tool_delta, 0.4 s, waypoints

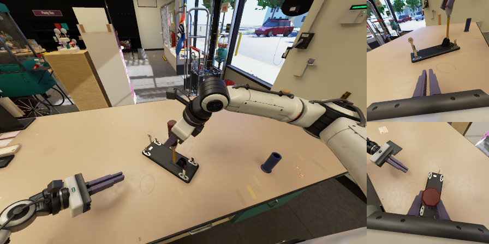R -48 353 313, -45 86 24, 47 0 88, 30. L -272 516 254, 63 46 63, 70 2 -71, 9. Base. Head -14 40. Camera 575, 0 64 77, 100 0 0

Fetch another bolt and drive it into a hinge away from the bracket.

R465513527500499501470 L461448424498458502501 B500500500 E501500
